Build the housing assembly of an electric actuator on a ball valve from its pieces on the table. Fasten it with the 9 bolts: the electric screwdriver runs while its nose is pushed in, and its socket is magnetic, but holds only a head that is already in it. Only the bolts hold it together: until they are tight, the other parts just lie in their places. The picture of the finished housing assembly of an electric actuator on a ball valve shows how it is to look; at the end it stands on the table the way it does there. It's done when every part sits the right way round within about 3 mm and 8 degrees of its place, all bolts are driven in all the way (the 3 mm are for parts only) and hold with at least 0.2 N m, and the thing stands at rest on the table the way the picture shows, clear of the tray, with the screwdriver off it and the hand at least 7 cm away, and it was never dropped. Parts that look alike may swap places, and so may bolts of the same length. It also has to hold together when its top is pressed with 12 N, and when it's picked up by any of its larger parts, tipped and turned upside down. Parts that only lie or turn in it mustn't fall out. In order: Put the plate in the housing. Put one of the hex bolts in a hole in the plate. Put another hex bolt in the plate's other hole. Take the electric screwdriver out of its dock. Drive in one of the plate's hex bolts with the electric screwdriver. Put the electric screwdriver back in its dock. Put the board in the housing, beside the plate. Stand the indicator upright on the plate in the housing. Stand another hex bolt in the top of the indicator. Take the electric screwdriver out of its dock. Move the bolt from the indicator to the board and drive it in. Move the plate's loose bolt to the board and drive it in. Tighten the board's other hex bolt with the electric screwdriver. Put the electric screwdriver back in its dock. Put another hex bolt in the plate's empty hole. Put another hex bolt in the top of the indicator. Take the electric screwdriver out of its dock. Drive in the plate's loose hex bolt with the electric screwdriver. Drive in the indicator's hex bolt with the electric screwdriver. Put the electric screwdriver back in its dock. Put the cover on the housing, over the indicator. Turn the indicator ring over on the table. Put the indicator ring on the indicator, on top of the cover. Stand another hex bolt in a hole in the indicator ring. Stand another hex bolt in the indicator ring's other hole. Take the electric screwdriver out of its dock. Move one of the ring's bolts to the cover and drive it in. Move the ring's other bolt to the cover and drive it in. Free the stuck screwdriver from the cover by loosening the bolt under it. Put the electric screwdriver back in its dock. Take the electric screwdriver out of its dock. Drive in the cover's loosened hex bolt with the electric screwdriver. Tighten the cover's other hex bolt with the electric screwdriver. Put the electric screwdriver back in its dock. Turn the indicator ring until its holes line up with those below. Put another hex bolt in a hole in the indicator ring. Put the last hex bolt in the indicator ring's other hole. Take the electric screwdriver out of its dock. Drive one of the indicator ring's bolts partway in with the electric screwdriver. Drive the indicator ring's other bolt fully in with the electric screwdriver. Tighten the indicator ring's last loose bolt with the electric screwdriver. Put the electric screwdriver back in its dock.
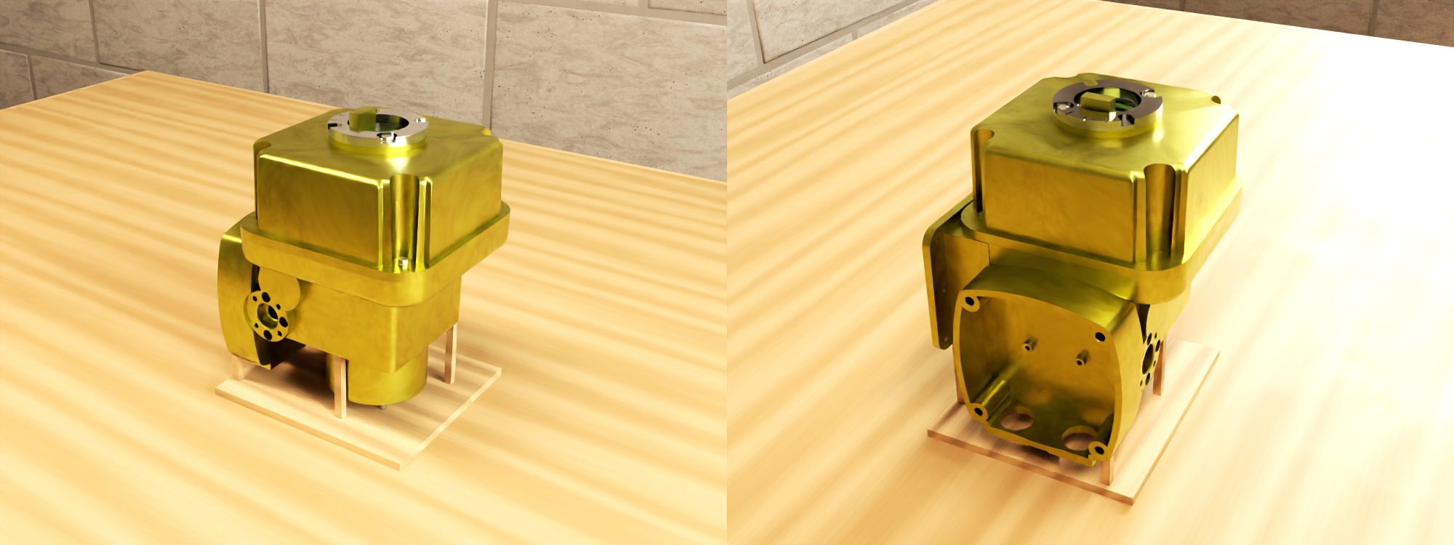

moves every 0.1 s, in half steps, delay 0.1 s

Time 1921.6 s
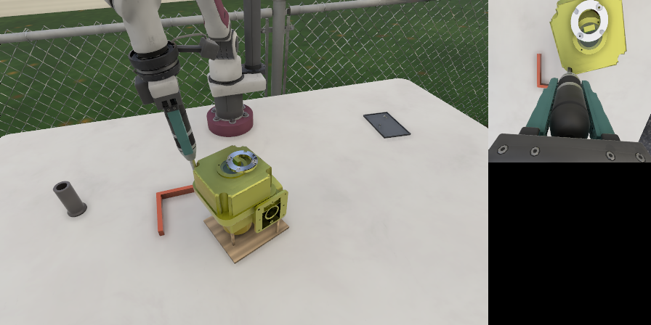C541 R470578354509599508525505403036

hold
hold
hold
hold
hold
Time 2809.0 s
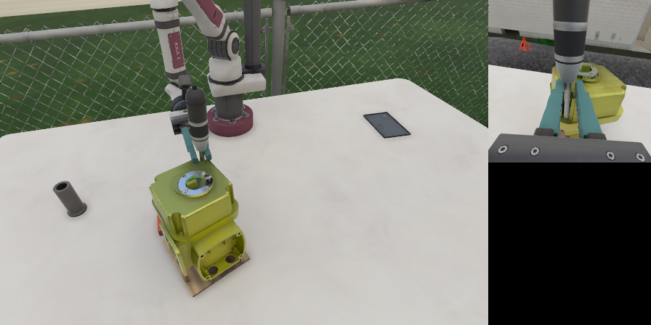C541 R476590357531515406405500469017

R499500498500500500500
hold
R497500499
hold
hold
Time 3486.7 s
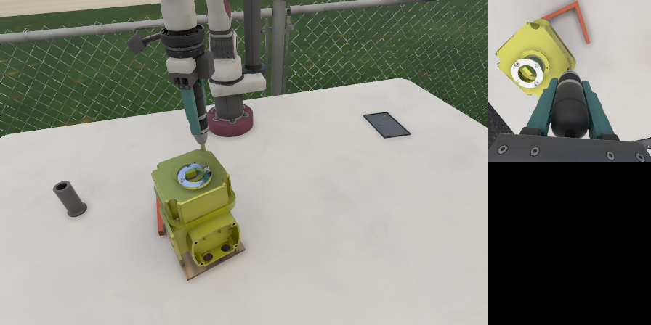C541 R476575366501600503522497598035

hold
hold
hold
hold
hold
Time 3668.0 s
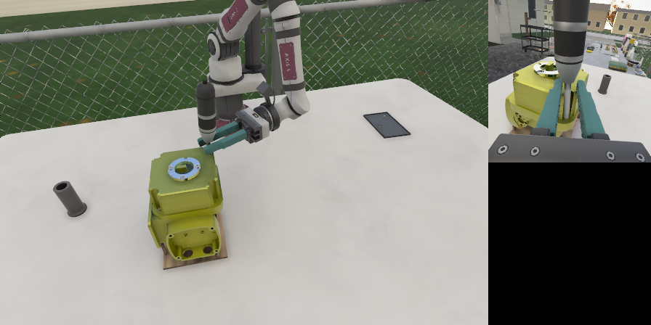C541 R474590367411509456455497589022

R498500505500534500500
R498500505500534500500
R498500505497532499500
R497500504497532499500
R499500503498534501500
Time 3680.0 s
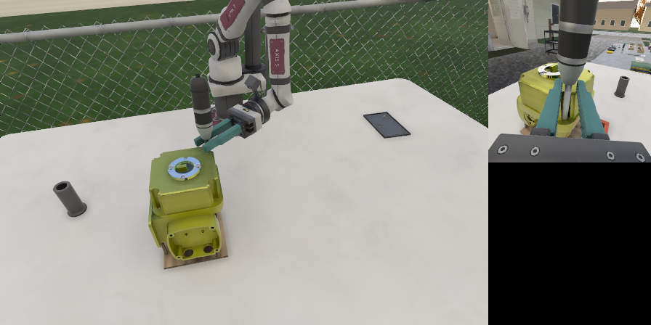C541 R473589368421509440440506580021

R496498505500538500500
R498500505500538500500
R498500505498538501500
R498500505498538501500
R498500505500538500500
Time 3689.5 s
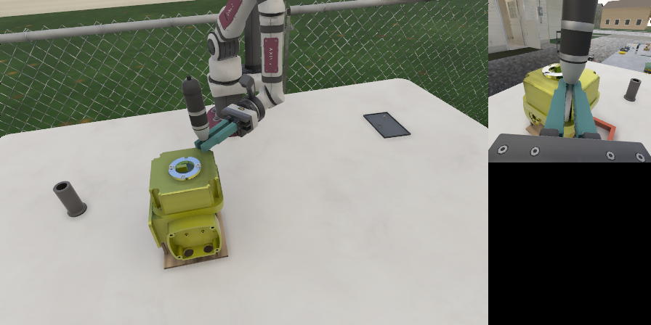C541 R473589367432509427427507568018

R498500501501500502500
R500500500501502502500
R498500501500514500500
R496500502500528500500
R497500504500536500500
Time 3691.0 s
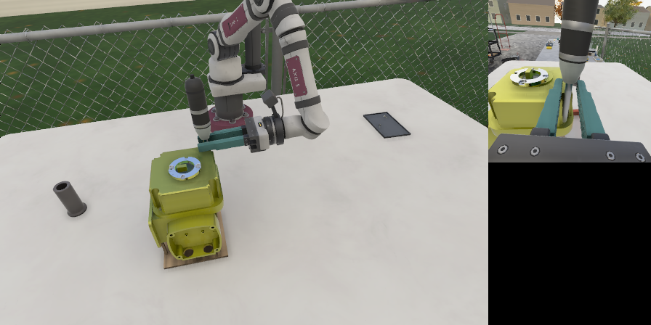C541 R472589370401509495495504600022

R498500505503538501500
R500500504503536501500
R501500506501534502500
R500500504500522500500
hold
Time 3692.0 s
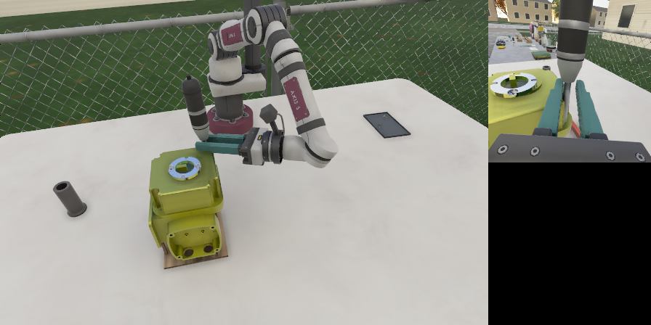C541 R473589371404509528528502596011

hold
hold
R499500503503498501500
R498500501503484501500
R499500498503470501500
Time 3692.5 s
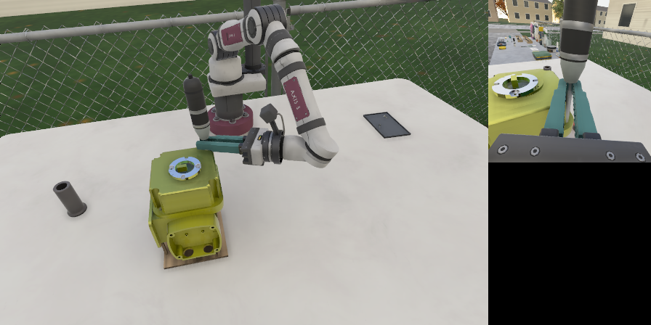C541 R472589371404509526527503596010

R499500498502464499500
R499500498504464498500
R501500497504464500500
R501500497503464501500
R501500497503464501500
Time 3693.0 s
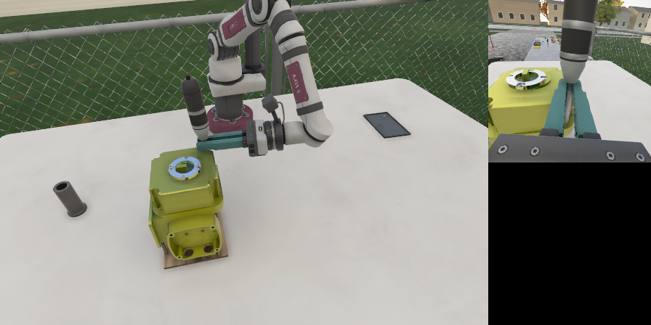C541 R472589370401509493493503600009

R501500497503464501500
R501500497503464501500
R501500497503464501500
R501500497503464501500
R500500496504464503500
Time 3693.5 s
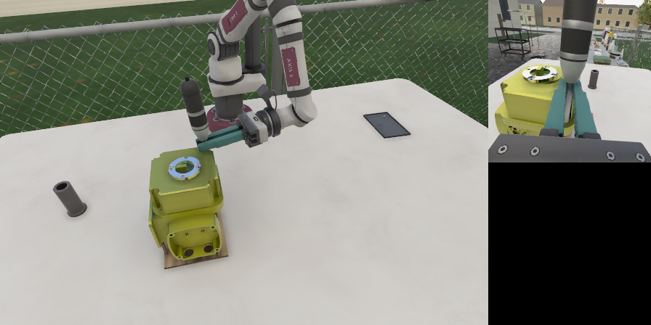C541 R472589368409509459459504591010

R502500495504464503500
R503498496501464502500
R503498496501464502500
R501500497501468502500
R502500499501480502500
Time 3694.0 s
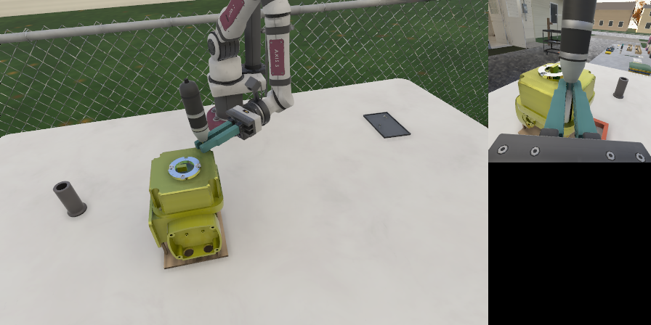C541 R473589366429509431431503572010

hold
R497500499
hold
hold
hold
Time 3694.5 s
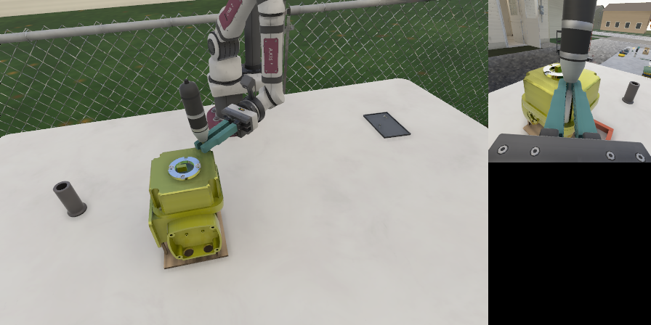C541 R473589366432508427427503568010

hold
hold
hold
R497500499500498500514
R497500499501500502512
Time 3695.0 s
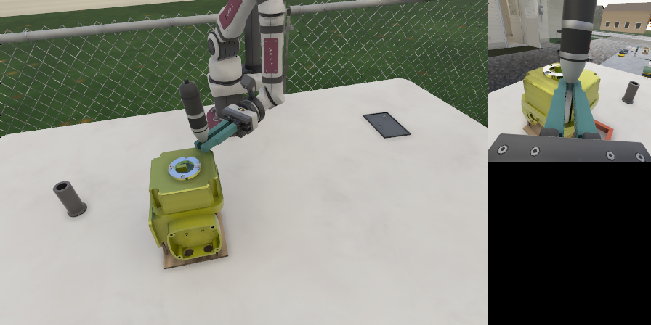C541 R473589366432509427427503568010

R499500498501500502500
R500500500
hold
R499500503500510500500
R499498503500524500500
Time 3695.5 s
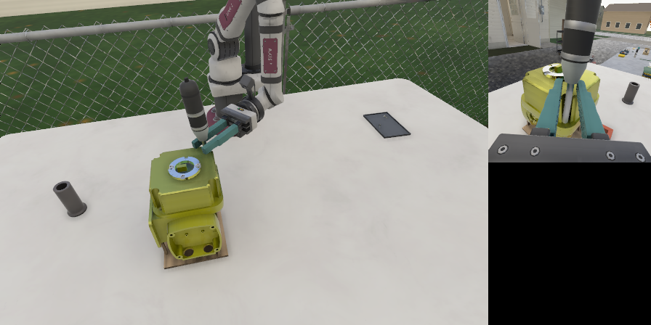C541 R473589366432508427427502568022

R499498503501532502500
R497500504501534502500
R496500505503534501500
R496500505503534501500
R497500506501534502500
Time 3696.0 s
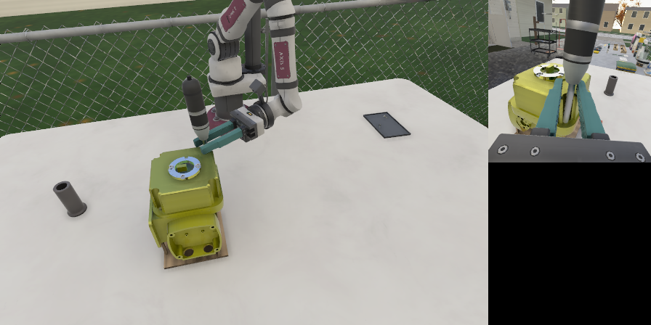C541 R472589367414509450450501586022

R498500505501534502500
R497500504502534499500
R497498504502532499500
R498498505501532502500
R498500505501532502500
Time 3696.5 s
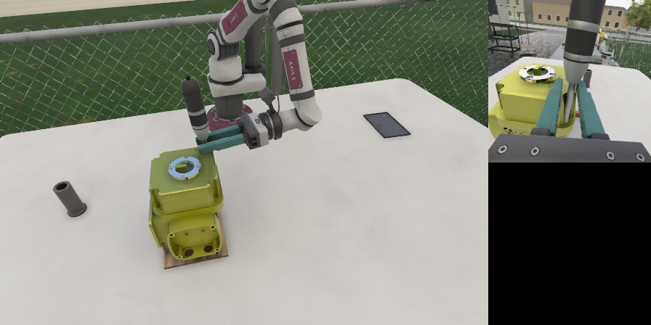C541 R472589369403509479478499598022

R498500505501534502500
R500500504502534499500
R500500504502532499500
R500498504501532502500
R498498505501532502500
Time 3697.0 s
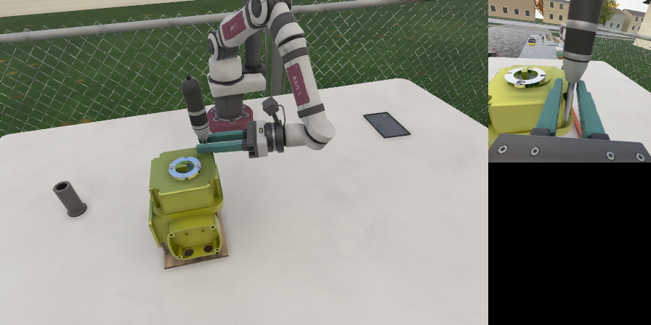C541 R472589370401510509509497600022

R500500504503532501500
R499500503502524499500
hold
hold
R500500500499500503478
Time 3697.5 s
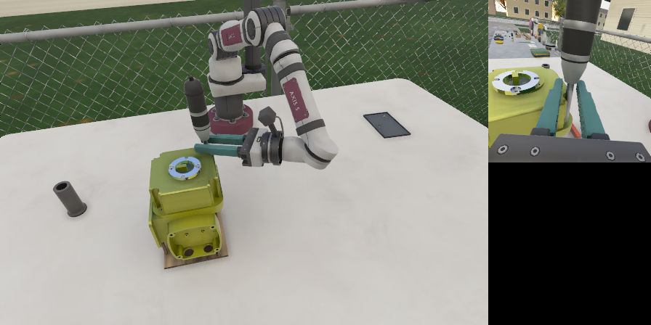C541 R472589371405510529529496596022

hold
R500500500500500500500
hold
hold
hold
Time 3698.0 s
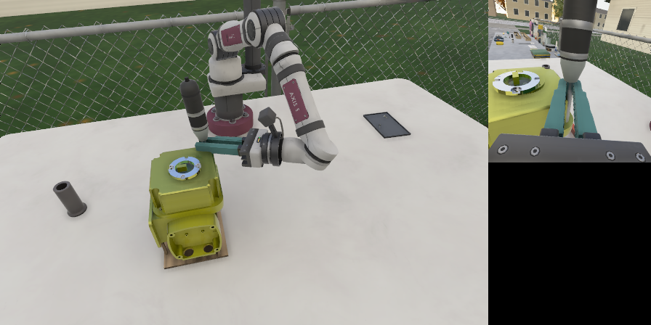C541 R472590371405510529529497596010

hold
R502498499502488499500
R501498497502474499500
R501498497503464501500
R503498496501464502500
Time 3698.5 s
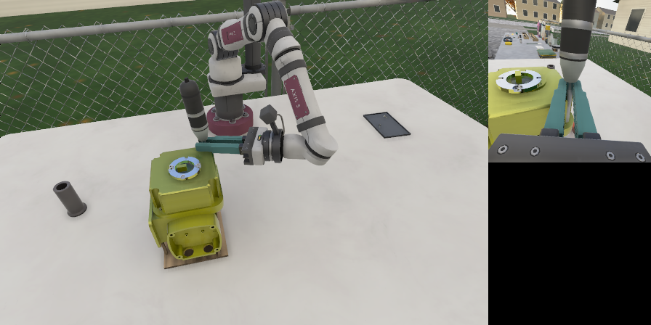C541 R472590370402510517516497599010

R503498496503464501500
R503500496503464501500
R501500497503464501500
R501500497503462501500
R501500497503462501500
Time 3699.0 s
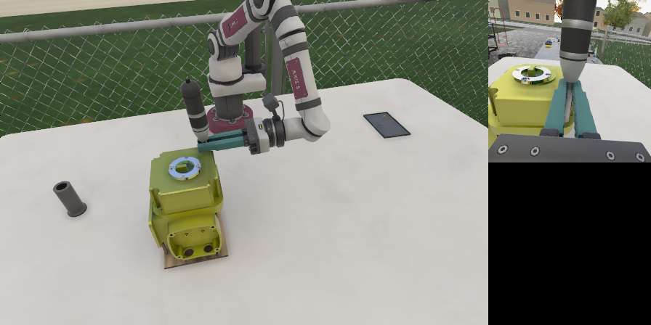C541 R472590368402509482482498598009

R503500496501464502500
R503500496501466502500
R503498496503464501500
R502498495503464501500
R502498495501464502500
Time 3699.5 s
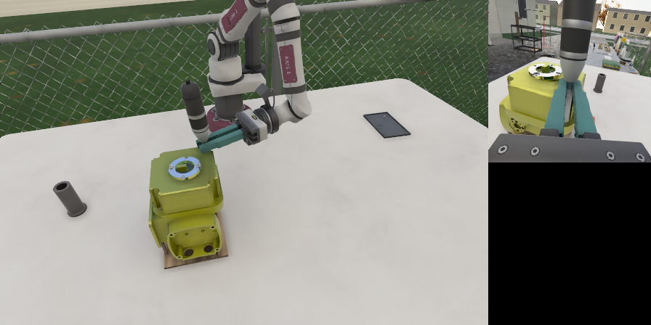C541 R473590367414509449449497586009

R503498496499464503500
R503500496501464502500
R501500497501476502500
R500500500501490502500
hold
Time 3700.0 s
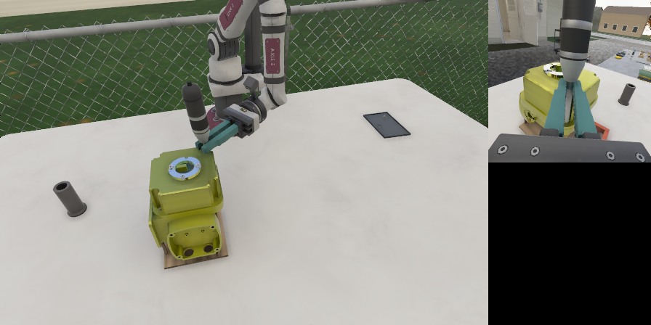C541 R474589366432509427427497568009

hold
hold
hold
hold
hold
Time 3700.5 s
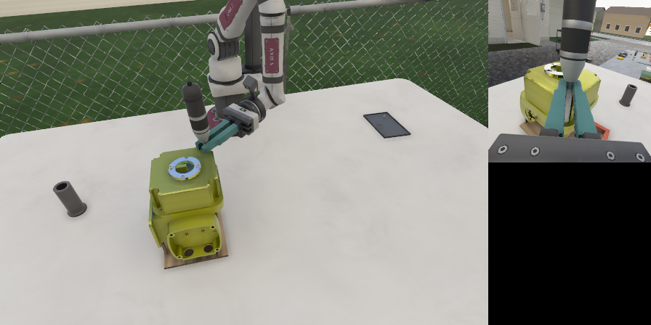C541 R474589366432509427426497568010

hold
hold
hold
hold
hold
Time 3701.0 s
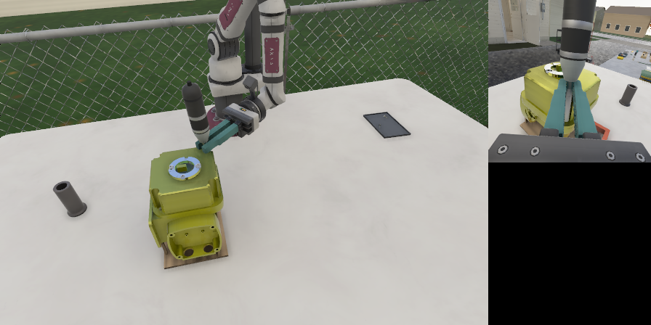C541 R474589366433509427426497567010

hold
hold
hold
hold
hold
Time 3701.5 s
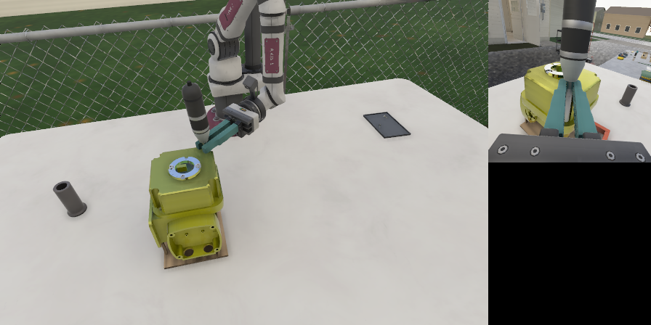C541 R474589366432509427426497568010

hold
hold
hold
hold
hold
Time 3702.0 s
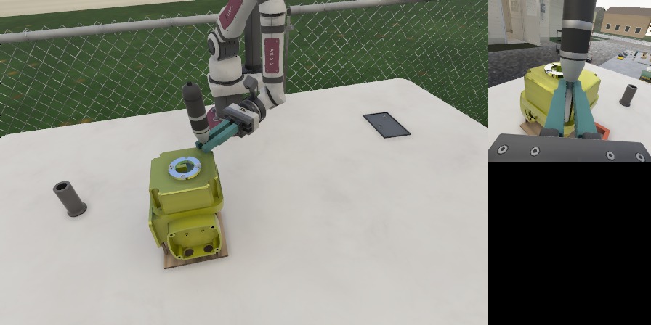C541 R474589366432509427426497568010

hold
hold
hold
hold
hold
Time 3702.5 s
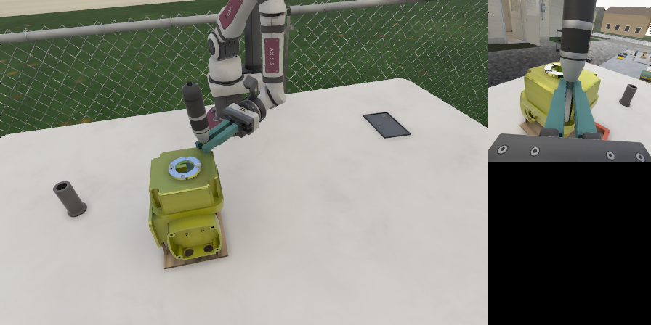C541 R474589366433509427426497567010

hold
hold
hold
hold
hold
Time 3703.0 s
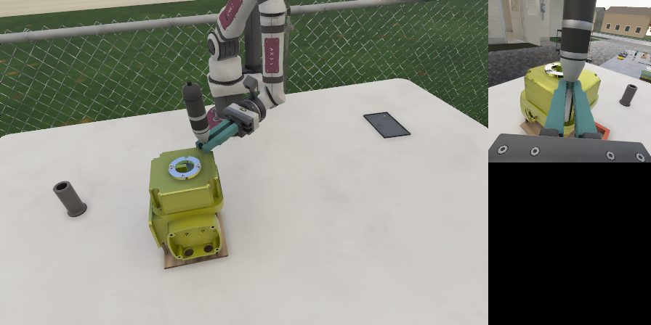C541 R474589366432509427426497568010

hold
hold
hold
hold
hold
